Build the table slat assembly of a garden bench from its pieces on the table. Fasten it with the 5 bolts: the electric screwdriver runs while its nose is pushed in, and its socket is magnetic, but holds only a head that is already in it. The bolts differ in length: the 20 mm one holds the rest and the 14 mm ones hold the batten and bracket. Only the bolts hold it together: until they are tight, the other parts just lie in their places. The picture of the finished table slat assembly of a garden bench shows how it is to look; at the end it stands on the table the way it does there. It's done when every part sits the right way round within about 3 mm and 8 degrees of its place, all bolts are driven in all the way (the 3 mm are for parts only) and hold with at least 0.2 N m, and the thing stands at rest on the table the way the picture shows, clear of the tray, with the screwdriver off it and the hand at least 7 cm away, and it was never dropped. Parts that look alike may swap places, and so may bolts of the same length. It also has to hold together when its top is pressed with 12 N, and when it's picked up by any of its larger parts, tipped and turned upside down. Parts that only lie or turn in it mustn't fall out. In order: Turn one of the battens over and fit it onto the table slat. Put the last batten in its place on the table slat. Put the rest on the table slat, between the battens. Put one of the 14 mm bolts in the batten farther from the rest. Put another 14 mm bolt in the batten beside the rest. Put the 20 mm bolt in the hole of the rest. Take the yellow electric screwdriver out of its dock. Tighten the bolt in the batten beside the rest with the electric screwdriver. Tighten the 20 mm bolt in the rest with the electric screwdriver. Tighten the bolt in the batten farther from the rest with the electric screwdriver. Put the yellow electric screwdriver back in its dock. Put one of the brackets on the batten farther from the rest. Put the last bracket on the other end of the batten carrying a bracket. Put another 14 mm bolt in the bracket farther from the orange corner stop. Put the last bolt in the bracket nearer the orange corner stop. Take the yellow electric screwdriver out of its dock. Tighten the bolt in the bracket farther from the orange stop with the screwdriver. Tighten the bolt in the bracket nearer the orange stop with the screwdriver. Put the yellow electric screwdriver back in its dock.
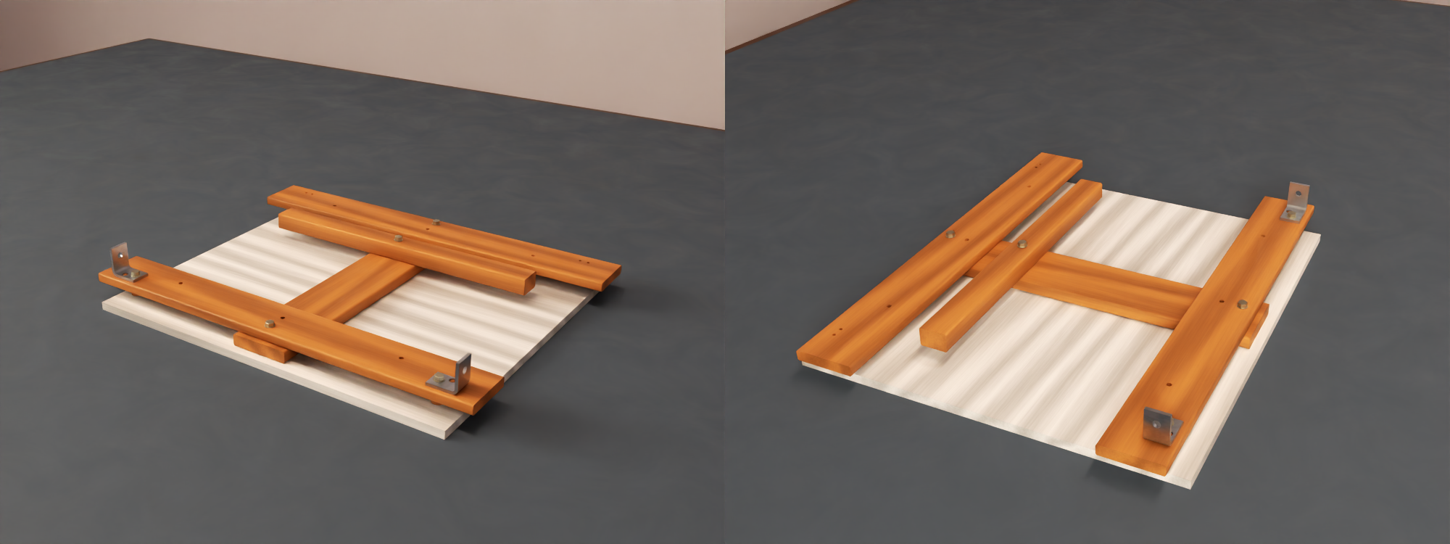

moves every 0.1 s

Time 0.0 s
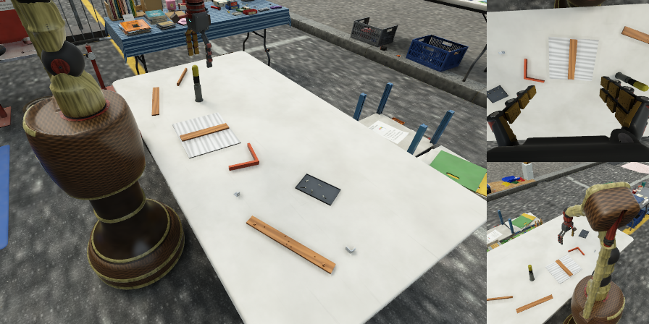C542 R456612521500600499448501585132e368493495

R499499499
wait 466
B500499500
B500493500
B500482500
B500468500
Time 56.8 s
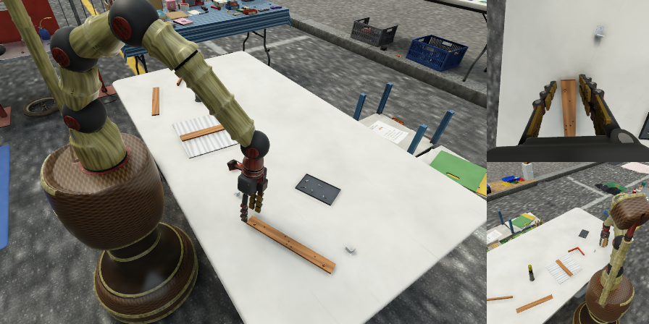C542 R503692398495600494558508581051e434549424

hold
hold
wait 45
R499499500500500500494
R498500500
R498502500
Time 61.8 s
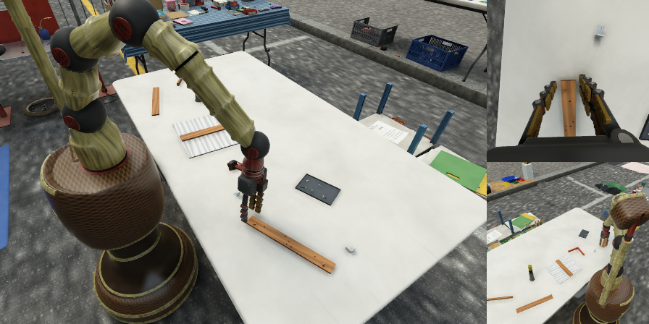C542 R503692398495600494558508581051e435550424

R498503501500501499504
R498503501
R498503501
R498504500500500500514
R498505500
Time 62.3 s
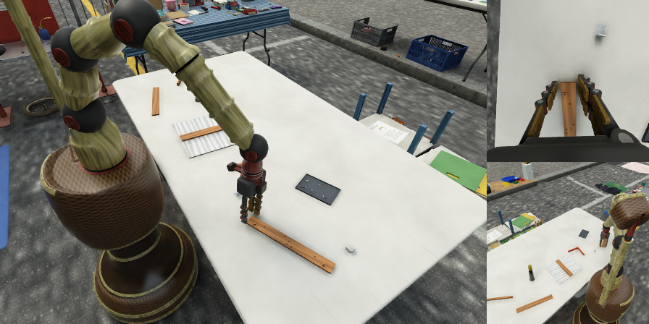C542 R502695398496600494558507581048e435551423

R498504500
R498504501500500500489
R498504501
R498503500
R499502500
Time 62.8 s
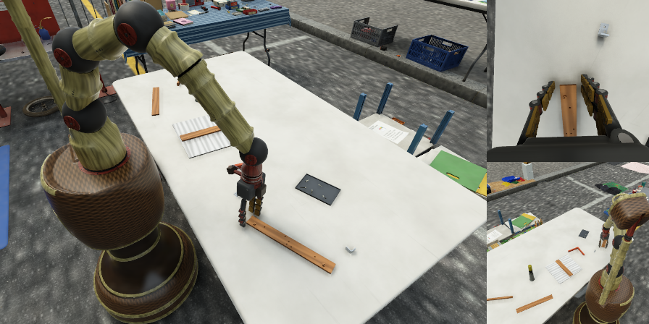C542 R502698398495600494559508581059e437552423

R499502500
R499503501
R498498500
hold
hold
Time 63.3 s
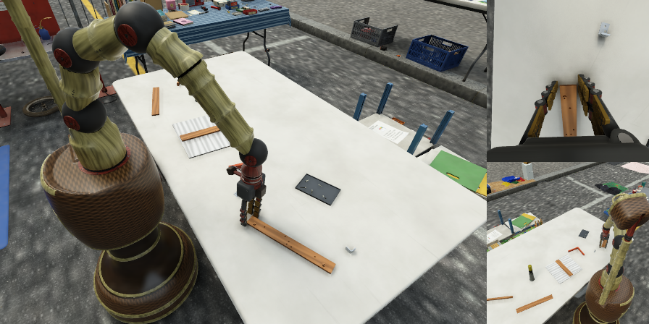C542 R502699398496600494558507581045e437553423

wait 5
R499498500500500500487
hold
hold
hold
hold
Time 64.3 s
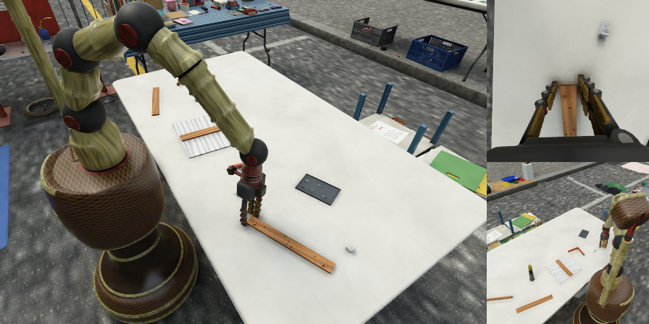C542 R502699398495600494559508581043e437553423

hold
hold
hold
R499498500500500500493
R499498500500500500504
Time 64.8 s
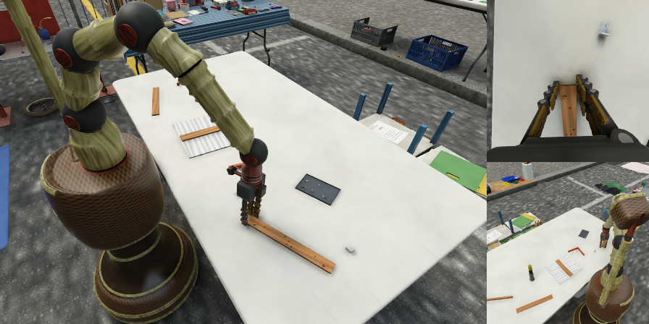C542 R502699398495600494558508581037e437553423

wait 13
R499497500
R498495500501500499500
R499490501502501498500
R499481502504502498500
R500471504506503500500
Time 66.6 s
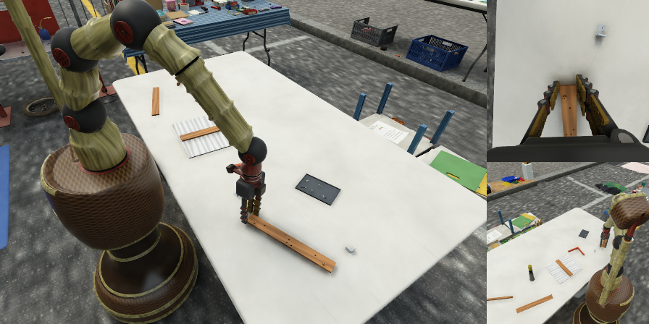C542 R502695398497600497560504580038e435550422

R501461508508506504500
R503454512509509508500
R504450515510510511500
R504449516512511512500
R504448516512512511500
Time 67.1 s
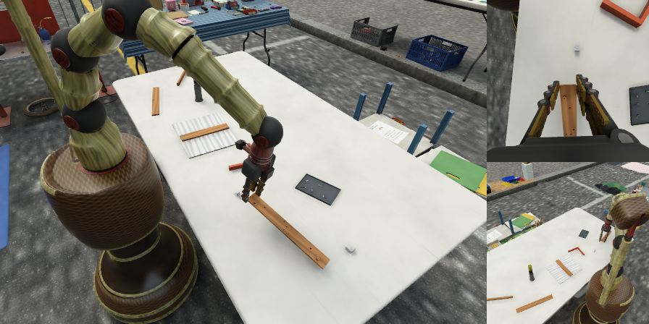C542 R504672404484598515571501570038e433545422

R503449516513512511500
R503449518514513511500
R503450520517514512500
R504451522520517512500
R504453524522518512500
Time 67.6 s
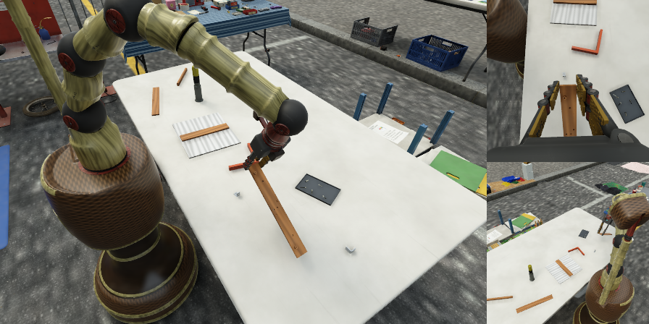C542 R506647413473585545586500551038e435545418

R503454525524519511500
R503457526525519510500
R501465525526519508500
R501474524527519506500
R500482523529519505500
